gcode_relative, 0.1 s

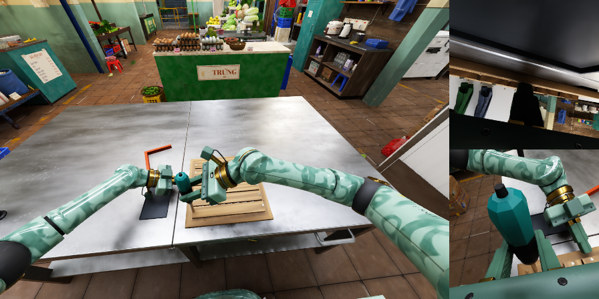R 398 81 168, 3 86 -51, 100 -4 -1, 32. L 525 107 30, 15 -86 -50, 99 17 0, 0. Base. Head -6 45. Camera 168 -8 561, 70 -7 -71, -10 -100 0

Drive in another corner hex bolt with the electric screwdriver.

T1 G91 G1 X0.2 Y-0.6 Z-0.1 A0.0 B0.0 C0.0 S21.9
